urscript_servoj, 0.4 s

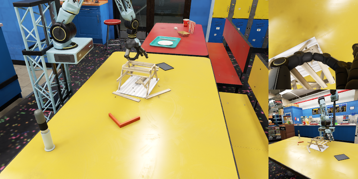R joints 1 27 24 132 -26 23 -1, 507 167 137, 3 2 -100, 69 72 4, 0, tips 0 -12 157, 30 113 166, 0 7 159, -30 113 166. Torso joints 509. Base. Camera 729 -1325 729, -13 86 -49, 99 14 -1
servoj([0.0193, 0.4714, 0.4217, 2.3099, -0.4590, 0.3966, -0.0233])
rq_move(255)
set_thumb([0.000, -0.012, 0.157])
set_index([0.030, 0.113, 0.166])
set_middle([0.000, 0.007, 0.159])
set_ring([-0.030, 0.113, 0.166])
set_torso([0.509])
set_base([0.000, 0.000, 0.0000])

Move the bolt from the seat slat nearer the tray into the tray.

servoj([0.0199, 0.4713, 0.4289, 2.2987, -0.4522, 0.4099, -0.0262])
set_thumb([0.000, -0.011, 0.157])
set_middle([0.000, 0.006, 0.159])
set_base([0.000, 0.000, -0.0002])
